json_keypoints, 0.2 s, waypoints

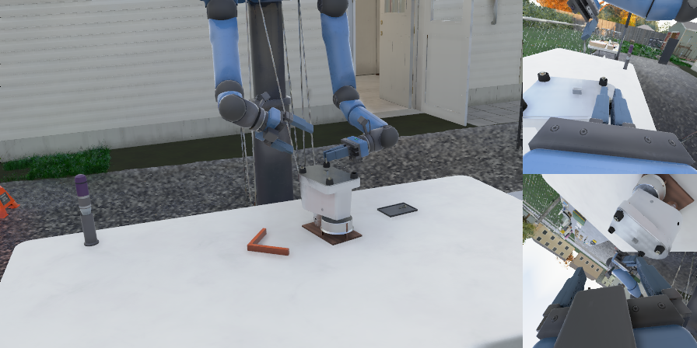R 636 -123 1091, -3 86 -50, -59 -42 -69, 94. L 509 18 988, 8 -99 -15, -100 -8 0, 11. Base. Camera 2085 -599 1480, -92 23 -31, 26 96 -6
{"right": {"points": [639.0, -226.8, 1151.7, 669.5, -99.2, 1130.6, 602.4, -147.1, 1051.9]}, "left": {"points": [499.3, 136.4, 1005.5, 493.7, 16.8, 987.9, 524.2, 19.3, 987.9]}, "base": [0.0, 0.0, 0.000]}

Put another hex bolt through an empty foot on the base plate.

{"left": {"points": [499.6, 136.4, 1001.6, 499.3, 17.2, 984.0, 519.2, 18.9, 984.0]}, "base": [0.1, 0.0, 0.000]}
